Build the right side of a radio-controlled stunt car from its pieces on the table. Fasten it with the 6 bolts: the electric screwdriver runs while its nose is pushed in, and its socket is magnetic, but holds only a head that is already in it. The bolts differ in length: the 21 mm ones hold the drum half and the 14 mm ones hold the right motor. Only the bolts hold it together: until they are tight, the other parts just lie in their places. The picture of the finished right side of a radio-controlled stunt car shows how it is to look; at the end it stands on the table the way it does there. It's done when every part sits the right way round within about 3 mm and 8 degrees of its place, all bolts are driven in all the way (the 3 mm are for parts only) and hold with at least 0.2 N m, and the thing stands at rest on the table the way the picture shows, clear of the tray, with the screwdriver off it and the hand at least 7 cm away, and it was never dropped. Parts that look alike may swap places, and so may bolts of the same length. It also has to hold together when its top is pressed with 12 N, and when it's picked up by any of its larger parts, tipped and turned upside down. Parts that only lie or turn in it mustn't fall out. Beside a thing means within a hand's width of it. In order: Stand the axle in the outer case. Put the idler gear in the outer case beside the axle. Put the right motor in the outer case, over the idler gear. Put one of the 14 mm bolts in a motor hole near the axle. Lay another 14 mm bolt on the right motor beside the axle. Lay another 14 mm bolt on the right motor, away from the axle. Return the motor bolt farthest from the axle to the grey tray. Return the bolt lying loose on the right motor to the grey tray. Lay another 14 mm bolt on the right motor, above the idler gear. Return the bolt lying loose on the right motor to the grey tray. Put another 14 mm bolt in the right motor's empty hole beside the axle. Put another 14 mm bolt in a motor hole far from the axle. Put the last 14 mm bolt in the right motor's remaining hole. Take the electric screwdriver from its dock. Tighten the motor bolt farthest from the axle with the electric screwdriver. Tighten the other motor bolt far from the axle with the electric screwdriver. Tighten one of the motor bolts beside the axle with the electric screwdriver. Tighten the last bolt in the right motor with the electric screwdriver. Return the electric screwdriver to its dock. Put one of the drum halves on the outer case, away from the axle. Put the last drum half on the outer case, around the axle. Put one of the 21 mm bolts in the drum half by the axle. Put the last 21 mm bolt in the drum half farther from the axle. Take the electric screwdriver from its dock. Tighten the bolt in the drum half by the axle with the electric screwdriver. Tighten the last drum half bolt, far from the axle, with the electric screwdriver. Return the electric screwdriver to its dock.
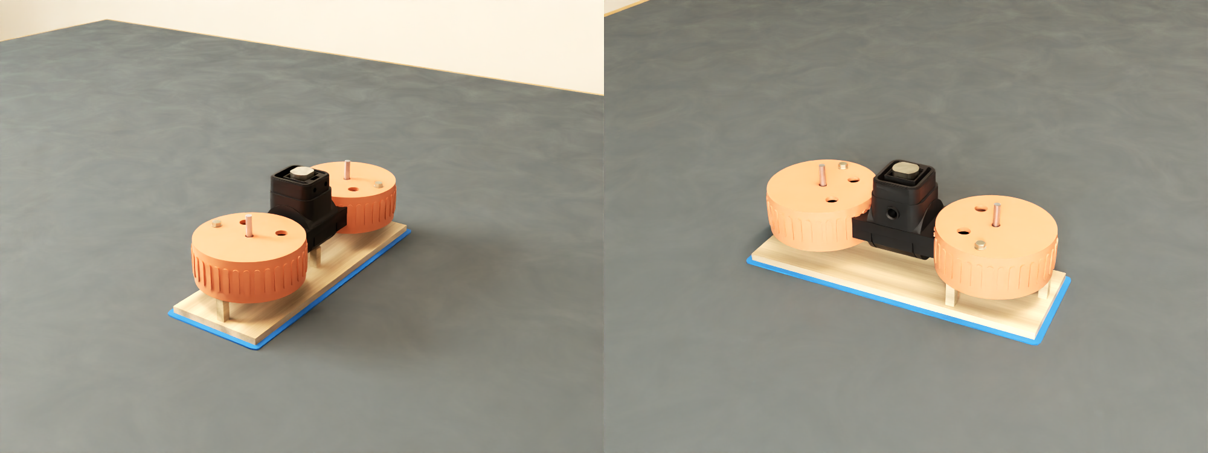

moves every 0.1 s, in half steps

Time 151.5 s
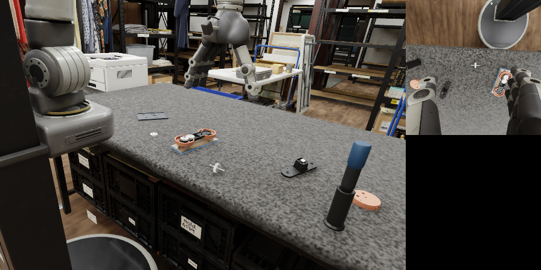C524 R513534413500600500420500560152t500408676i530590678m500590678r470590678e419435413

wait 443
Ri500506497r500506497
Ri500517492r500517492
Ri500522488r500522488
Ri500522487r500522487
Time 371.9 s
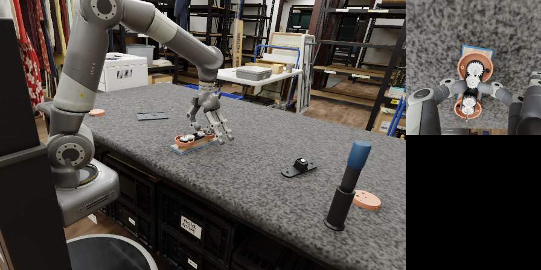C524 R503596481498600500575502434013t500478656i530619662m500515655r470617663e431492427

R500502500500512496500t500513495i500492506m500485493r500492506
R500504500501506498500t500512496i500492505m500488496r500492505
R500504500t500511497i500492505m500489497r500492505
R500506500t500511496i500492505m500488495r500492505
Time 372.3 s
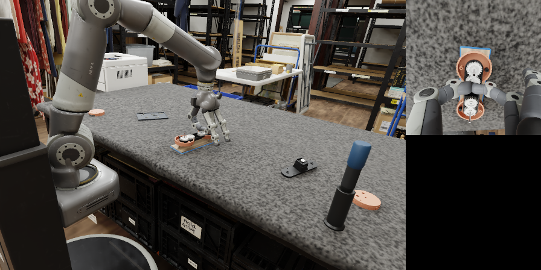C524 R503597481499600500571501429000t500487654i530609669m500506654r470607670e430492427

Rt500497504i500515489m500507507r500516489
R500502500t500497503i500516489m500507506r500516489
Ri500514489r500514489
R500502500i500506495r500508493
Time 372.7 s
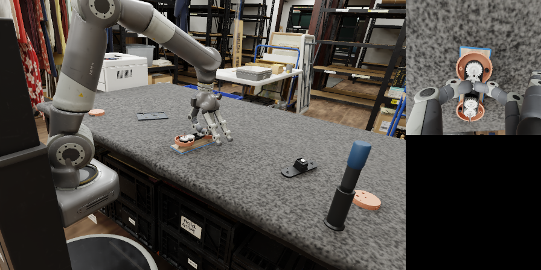C524 R503597481499600500571501429001t500486657i530622660m500511659r470620661e430492427

Rt500498501i500504497m500503501
Rm500503502
Rt500498502i500502498m500503502
R500502500500502500500t500498502m500503502
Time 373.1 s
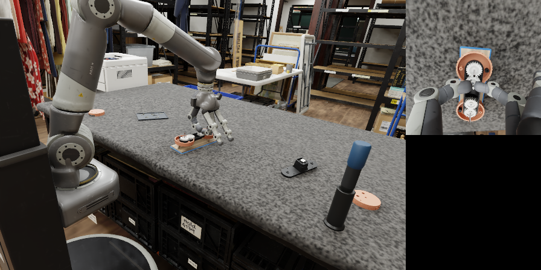C524 R503597481499600500571501429003t500485657i530625657m500512659r470625657e430492427

R500502500500504500500t500498502
R500504500500506500500m500503502
R500504500500506500500m500503502
R498504499500504500500t500499501m500502501
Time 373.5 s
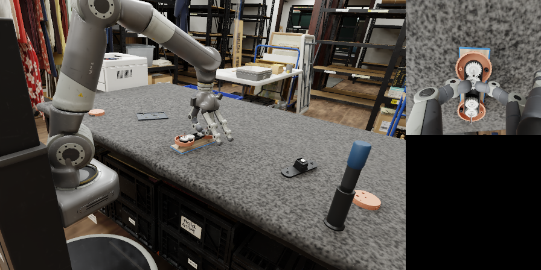C524 R503597481500600501568501427005t500485658i530625657m500513660r470625657e430492427

R498504499500502500500m500501501
hold
Rt500501500m500499500
Rt500501500
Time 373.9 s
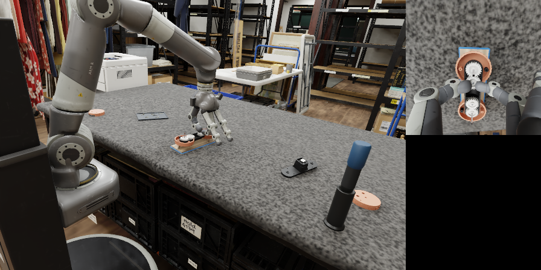C524 R503597481500600501567501426005t500485658i530625657m500513660r470625657e429491427

Rt500501500
Rt500499500
Rt500499500
hold
hold
hold
hold
hold
hold
hold
hold
hold
hold
hold
Rt500500501
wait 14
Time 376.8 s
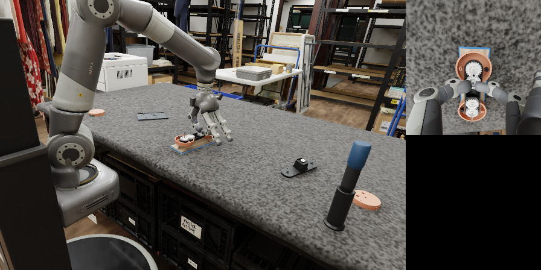C524 R503597481500600501567501426004t500485658i530625657m500512660r470625657e430491427

R502504501500502500500
R502504501500504500500
R503504499500506500500
R501504498500506500500
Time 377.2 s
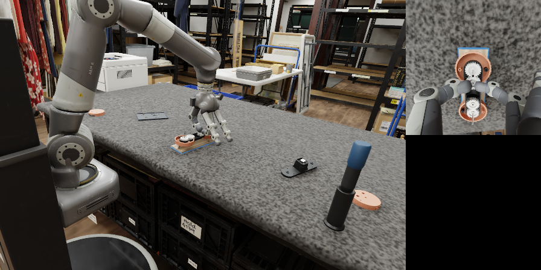C524 R503597481500600501565501424004t500485657i530625657m500512659r470625657e430492427

R500504500500504500500m500501501
hold
hold
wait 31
R501504498500502500500
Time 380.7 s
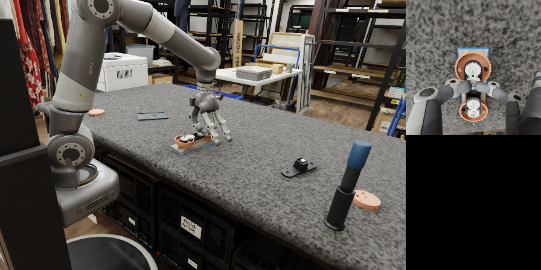C524 R503597481500600501564501423004t500485657i530625657m500513660r470625657e430491427

R501504498500504500500
R501504498500504500500
R500504500500504500500
hold
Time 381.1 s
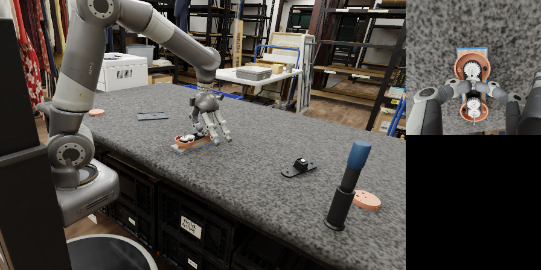C524 R503597481500600501562501421004t500485657i530625657m500513660r470625657e429491427

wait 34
R501504498
R501502498
R501500498
R500496500
R500494500
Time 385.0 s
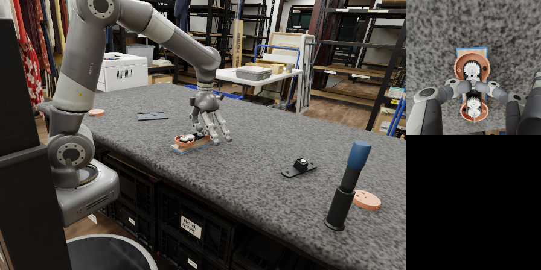C524 R503597481500600501561501421005t500485658i530625657m500513660r470625657e429491427

R500492500
R500494500
hold
R502498501
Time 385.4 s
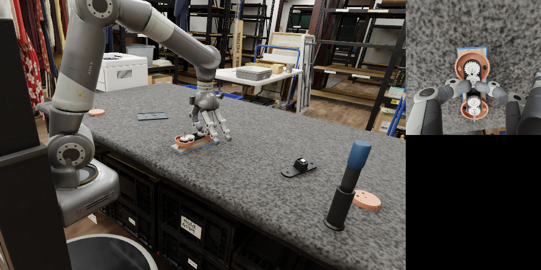C524 R503596481500600501561501421005t500485658i530625657m500513660r470625657e429491427

hold
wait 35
Rt500499500m500501500
R498498499
R498496499t500495500m500505500
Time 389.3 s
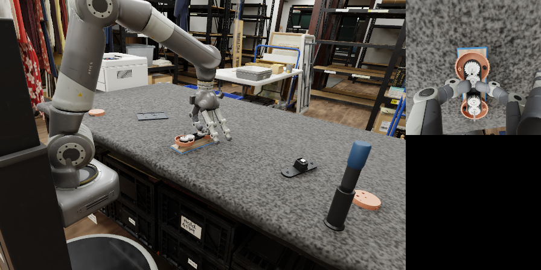C524 R503595481500600501561501421007t500484658i530625657m500514660r470625657e429491427

R500492500t500495500m500505500
R500486500
R500480500t500490500m500510500
R500478500t500496500m500504500
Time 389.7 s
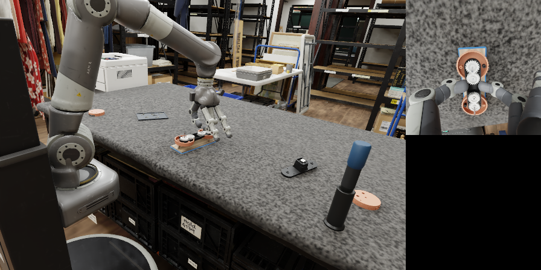C524 R503592481500600501561501421022t500476658i530625657m500522660r470625657e428491426

R500484500t500490501m500510500
R500490500
Rt500494500
hold
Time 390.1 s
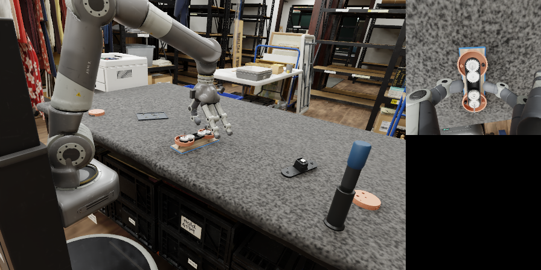C524 R503590481500600501561501421037t500469658i530625657m500530660r470625657e427491426

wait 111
Rt500499500
Rt500492508m500508507
Rt500475518m500528517
Rt500455519m500542518
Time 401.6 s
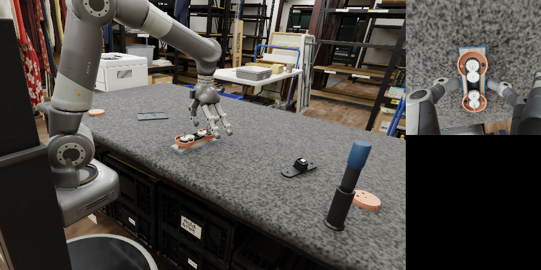C524 R503590481500600501561501421072t500453671i530625657m500548674r470625657e427491426

Rt500452510m500545509
Rt500467502m500528502
Rt500482498m500518498
Rt500490498
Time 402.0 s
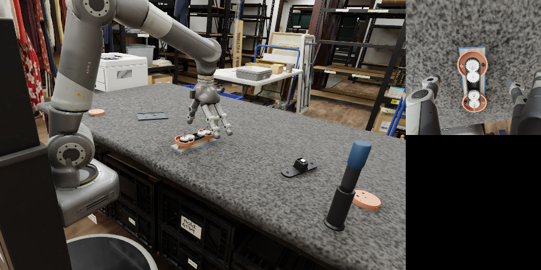C524 R503590481500600501561501421152t500411677i530625657m500588679r470625657e427491426

Rt500495498
hold
hold
hold
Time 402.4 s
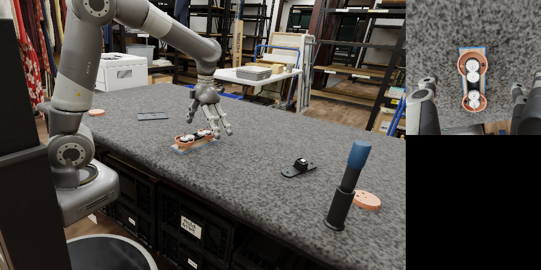C524 R503590481500600501561501421152t500408676i530625657m500590678r470625657e427491426

R500494500t500499500
R500488500t500501500m500498500
R501480498
R505476496t500503500m500498500
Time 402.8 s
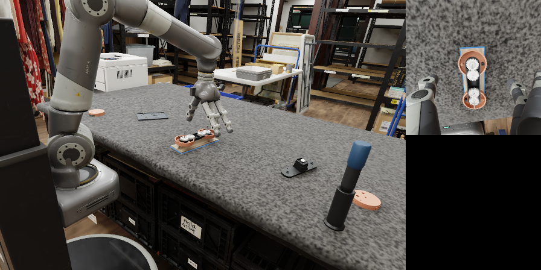C524 R503587481500600501561501421152t500409676i530625657m500588678r470625657e427491425

R510472494500502500500t500505500m500495500
R516470491501502498500t500507500m500493500
R523472487t500511500m500489500
R527476483504500497500t500510500m500489500
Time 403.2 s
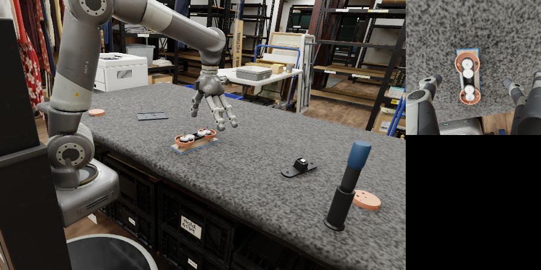C524 R508580479501600502561501420135t500419676i530625657m500578678r470625657e426491425

R531484481504502497500t500508500m500489500
R535488478504502497500t500507500m500489500
R538492477504502497500t500506500m500489500
R535494478505502496500t500506499m500489499
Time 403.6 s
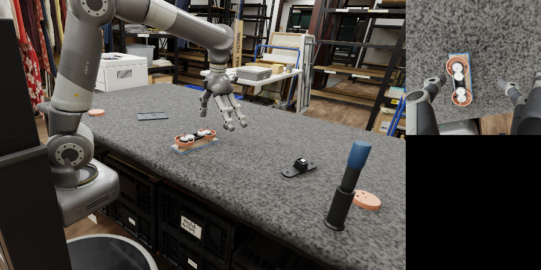C524 R515578474503600505559502420113t500427677i530625657m500564678r470625657e428491424

R537494479505502496500t500507499m500489500
R541494475505502496500t500508499m500488500
R551496469506504494500t500509500m500488500
R559496464508504493500t500509500m500488500
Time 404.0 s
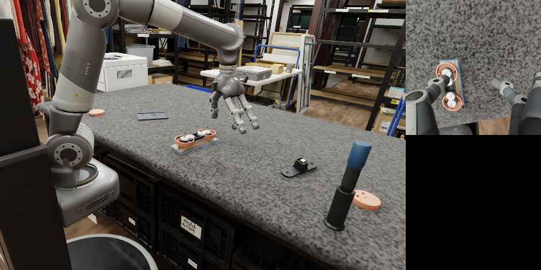C524 R526577468507599509558503418090t500436676i530625657m500550678r470625657e431491424

R568502460508504493500t500509500m500488500
R578506454508504493500t500510500m500488500
R582506449509504491500t500510500m500495500
R587506445510506490500t500509500m500495500e545516484
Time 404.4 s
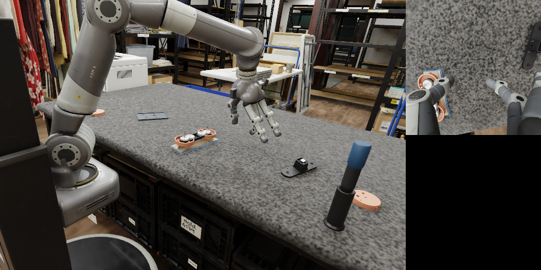C524 R543578458512598515556506417068t500447676i530625657m500539678r470625657e439494423

R587506445510506490500t500511500m500496500
R587506445510506490500t500512500
R587510450510504490500t500512500
R590516449508504489500t500504499i500499501m500492498r500499501
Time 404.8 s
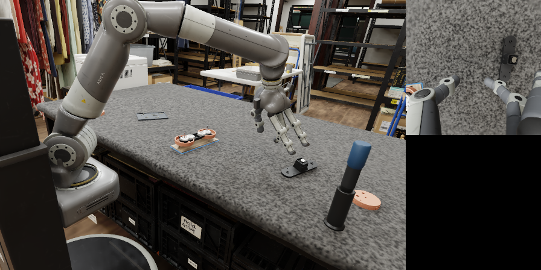C524 R563580446519596522553509416052t500459676i530625657m500535678r470625657e451499419

R590524449508506489500t500511497i500494505m500480494r500494505
R584526450510506490500t500517496i500493506m500472491r500493506
R574528456509506491500t500502501i500501499m500508502r500501499
R561530463507506492500
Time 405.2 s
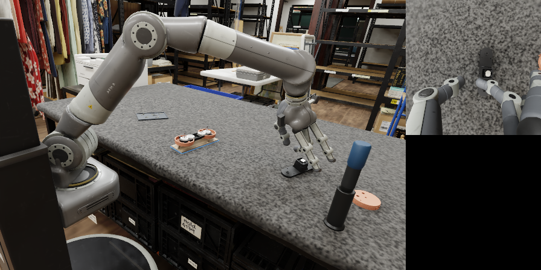C524 R581586436526593527550511414030t500468674i530621660m500522675r470621660e464507415

R546528475504504493500r500505496
R530522482504502493500
R518514492i500501499
R506510497
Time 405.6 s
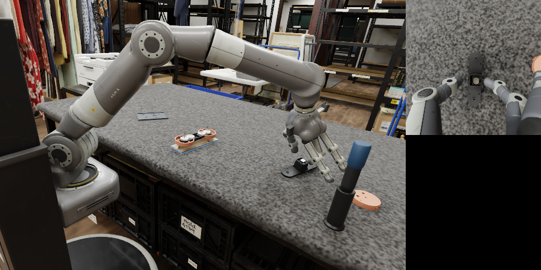C524 R587590432529591529550511414047t500464676i530624657m500534678r470625657e469511413

R502506501
hold
hold
hold
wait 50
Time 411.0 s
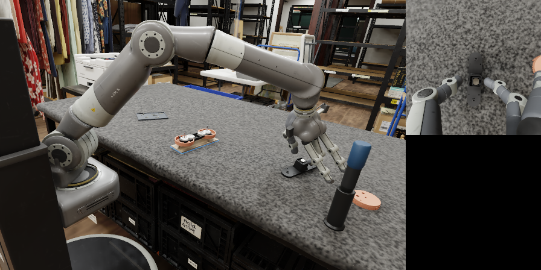C524 R587591433529591528549511414047t500464676i530624657m500534678r470625657e470511413

R500506500
R501512498
R501518498
R498522499
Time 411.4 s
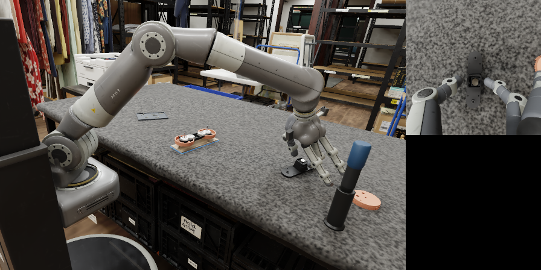C524 R587594432529591529549511414047t500464676i530624657m500534678r470625657e470511413

R497524501
R500524500
R500520500498502499500
R499516502
